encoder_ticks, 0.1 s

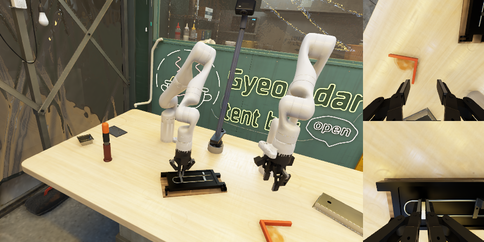R joints 62 40 35 108 -32 43 -152, 399 -61 825, -1 -1 -100, -59 80 0, 7. L joints -13 15 -15 111 5 54 49, 420 330 960, 0 0 -100, -81 -59 0, 54. Camera 1173 251 1484, -83 -36 -42, -43 90 8
2750,2499,2447,3279,1681,2537,319,7,1904,2222,1875,3313,2101,2662,2603,54

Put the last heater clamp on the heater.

2751,2498,2447,3280,1681,2537,319,22,1904,2222,1875,3312,2101,2663,2602,54
